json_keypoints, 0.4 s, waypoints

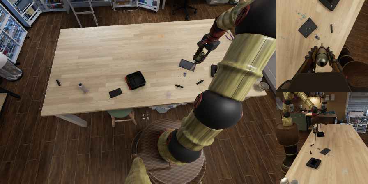R 575 -297 277, -1 1 -100, -94 -35 1, 32. Base. Camera 39 182 975, 41 -4 -91, -9 -100 0
{"arm": {"points": [575.9, -297.8, 396.6, 599.2, -288.1, 276.5, 550.5, -306.0, 276.8]}, "base": [0.0, 0.0, 0.000]}

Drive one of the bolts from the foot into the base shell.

{"arm": {"points": [582.3, -418.5, 397.9, 590.9, -415.4, 277.8, 571.8, -421.5, 278.0]}}
